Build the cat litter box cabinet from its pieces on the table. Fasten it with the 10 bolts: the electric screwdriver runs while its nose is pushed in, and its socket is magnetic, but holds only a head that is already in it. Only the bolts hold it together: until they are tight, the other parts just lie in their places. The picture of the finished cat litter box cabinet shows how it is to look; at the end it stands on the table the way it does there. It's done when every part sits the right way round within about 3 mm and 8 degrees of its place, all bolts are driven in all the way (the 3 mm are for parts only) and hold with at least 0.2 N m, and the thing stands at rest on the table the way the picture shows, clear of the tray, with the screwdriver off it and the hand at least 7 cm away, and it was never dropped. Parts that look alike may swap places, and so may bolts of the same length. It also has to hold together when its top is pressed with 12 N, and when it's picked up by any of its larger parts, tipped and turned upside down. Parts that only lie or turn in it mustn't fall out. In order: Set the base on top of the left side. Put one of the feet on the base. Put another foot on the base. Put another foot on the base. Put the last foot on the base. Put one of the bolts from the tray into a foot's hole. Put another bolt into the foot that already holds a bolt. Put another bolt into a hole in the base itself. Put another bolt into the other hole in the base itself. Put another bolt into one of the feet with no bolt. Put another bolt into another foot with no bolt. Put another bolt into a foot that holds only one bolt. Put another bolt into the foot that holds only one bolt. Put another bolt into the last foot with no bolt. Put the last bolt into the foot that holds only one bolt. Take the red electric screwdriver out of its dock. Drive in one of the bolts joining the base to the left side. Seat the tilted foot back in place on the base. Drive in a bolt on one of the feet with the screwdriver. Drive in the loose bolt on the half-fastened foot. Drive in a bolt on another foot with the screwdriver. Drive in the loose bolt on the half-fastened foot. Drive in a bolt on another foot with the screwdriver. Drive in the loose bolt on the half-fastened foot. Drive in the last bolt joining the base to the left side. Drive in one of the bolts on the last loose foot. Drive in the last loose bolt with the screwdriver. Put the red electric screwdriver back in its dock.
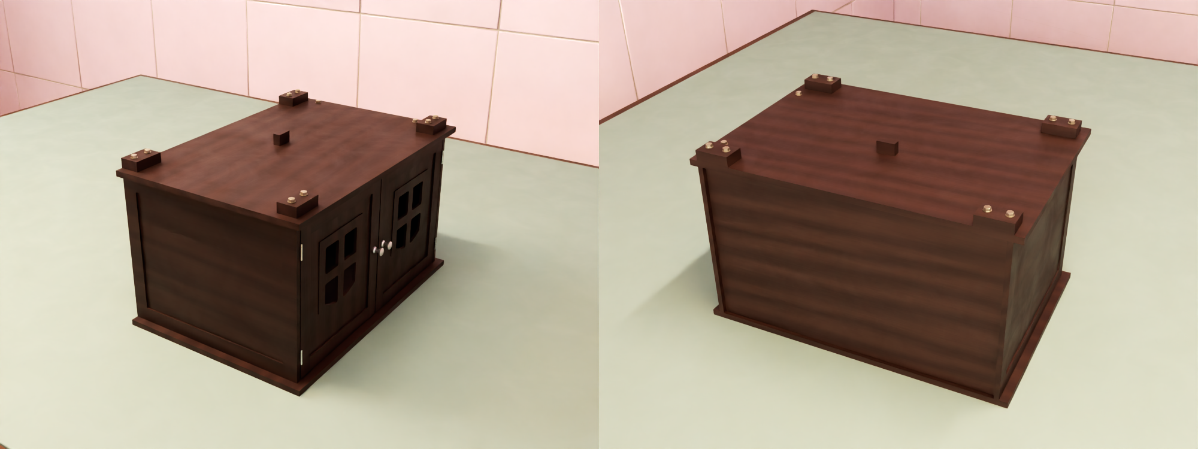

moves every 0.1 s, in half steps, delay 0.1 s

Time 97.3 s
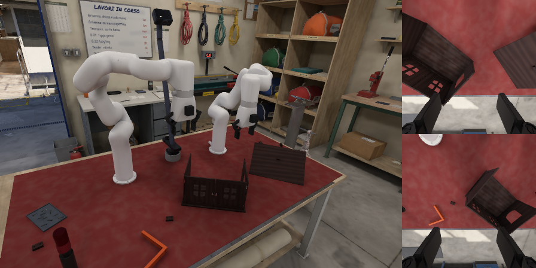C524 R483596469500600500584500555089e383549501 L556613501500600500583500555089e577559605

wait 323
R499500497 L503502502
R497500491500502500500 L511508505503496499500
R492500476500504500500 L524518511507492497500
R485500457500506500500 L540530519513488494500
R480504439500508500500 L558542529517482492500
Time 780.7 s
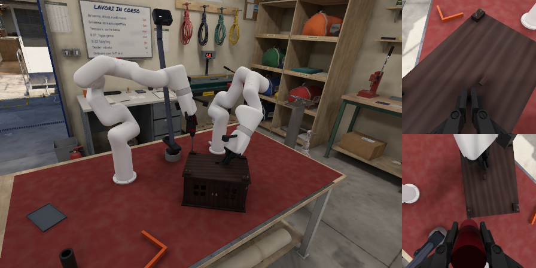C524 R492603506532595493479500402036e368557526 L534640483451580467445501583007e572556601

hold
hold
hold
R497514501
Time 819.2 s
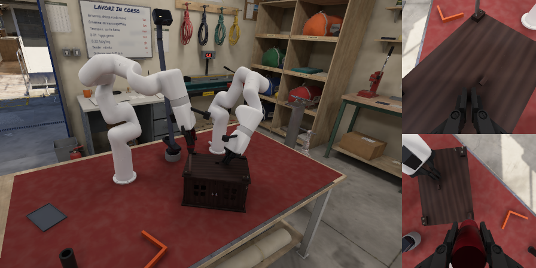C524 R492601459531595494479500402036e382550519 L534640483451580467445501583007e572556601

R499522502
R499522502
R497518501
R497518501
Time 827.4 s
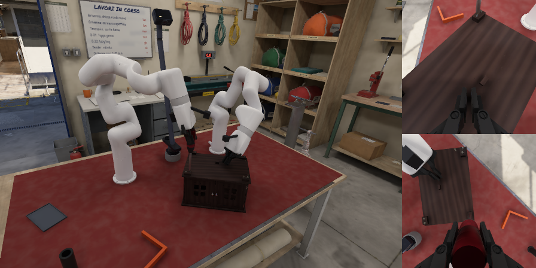C524 R492600460531595494479500402036e382550519 L535640482450580466445500583008e571555601

hold
hold
hold
hold
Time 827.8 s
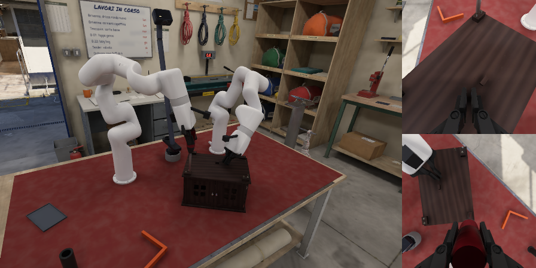C524 R492600460531595494479500402036e382550519 L535640482450580466445500583008e571555601

hold
hold
hold
hold
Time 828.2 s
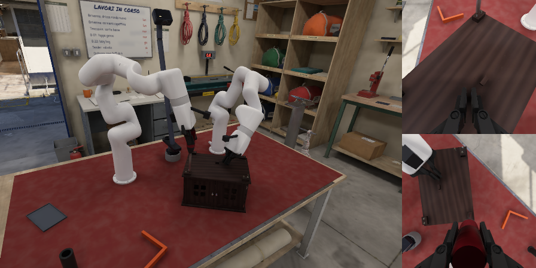C524 R492600460531595494479500402036e382550519 L535640482450580466445500583008e571555601

hold
hold
hold
hold
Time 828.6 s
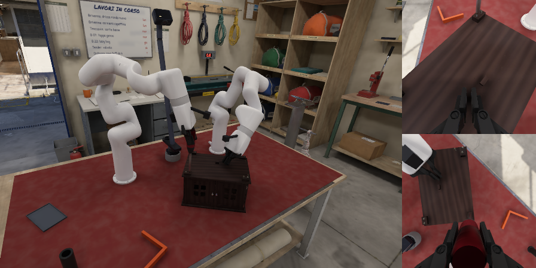C524 R492600460531595494479500402036e382550519 L535640482450580466445500583008e571555601

hold
hold
hold
hold
hold
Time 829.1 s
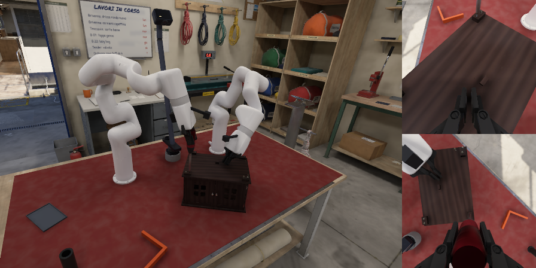C524 R492600460531595494479500402036e382550519 L535640482450580466445500583008e571555601

hold
hold
R500502500
R498508499
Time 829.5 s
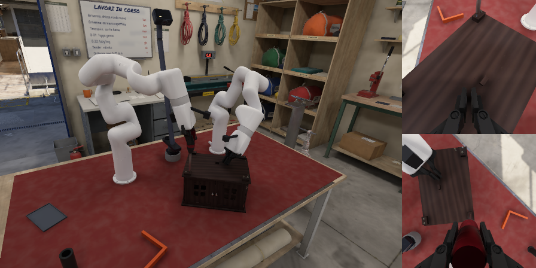C524 R492600460531595494479500402036e382550519 L535640482450580466445500583008e571555601

R498516499
R498520499
R498518499
R497518501
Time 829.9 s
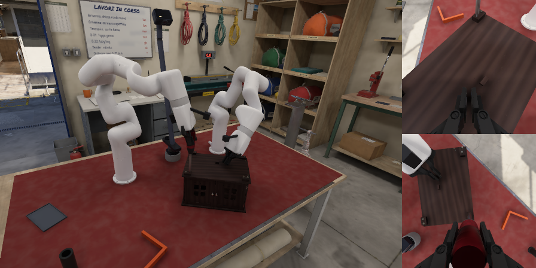C524 R492602459531595494479500402036e382550519 L535640482450580466445500583008e571555601

hold
hold
hold
R499514502
